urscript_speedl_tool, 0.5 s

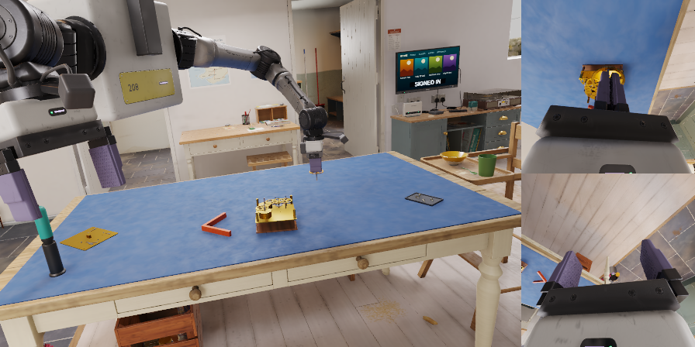R -225 117 384, 15 98 -9, -50 0 -87, 94. L 157 368 1207, 0 100 -1, -19 -1 -98, 2. Base. Camera 570, -3 29 96, 99 10 0

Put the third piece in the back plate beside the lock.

speedl(in_tool([0.000, 0.000, 0.000, 0.00, 0.00, 0.00]), a=5) # right
rq_move(0) # right
speedl(in_tool([-0.128, 0.026, 0.053, -0.01, -0.01, 0.68]), a=5) # left
rq_move(255) # left
set_base([0.000, 0.000, 0.000])
